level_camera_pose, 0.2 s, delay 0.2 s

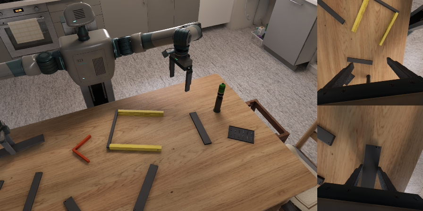R -834 1075 748, 1 100 0, -45 0 89, 56. L 96 787 959, 0 100 1, -52 0 85, 128. Base. Camera 1114, -1 71 71, 100 2 0
R291769437501600500455500589056 L524697490500600501448500585128 B500500500

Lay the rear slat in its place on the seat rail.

R316758437525596510457501590045 L524697490500600500448500585128
